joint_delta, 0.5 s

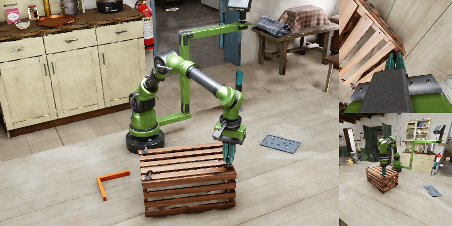R joints -7 37 9 66 -34 93 -144, 501 109 188, -2 -1 -100, 75 67 -2, 8. Camera 1514 -548 981, -81 36 -46, 42 90 -4

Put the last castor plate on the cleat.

R502505503513507476507492
